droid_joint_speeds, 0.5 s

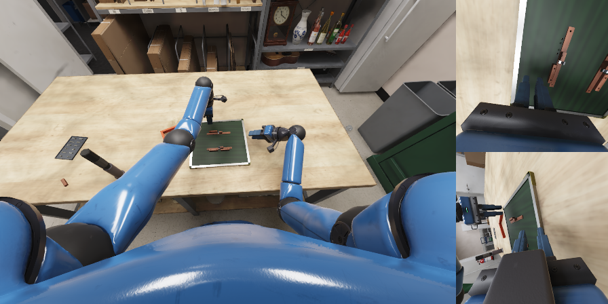R joints 15 12 97 53 -87 7, 588 -164 60, 44 71 -55, -1 -61 -79, 24. L joints -13 56 40 1 -96 104, 703 66 59, -1 -1 -100, -100 -2 1, 15. Torso joints 557. Base. Camera 98 -4 707, 52 -3 -86, -6 -100 0

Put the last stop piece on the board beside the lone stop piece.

[0.00, 0.00, 0.01, 0.00, -0.01, 0.01, 0.75, 0.00, 0.00, 0.02, 0.00, -0.02, 0.00, 0.84, 0.097, 0.000, 0.000, 0.000]
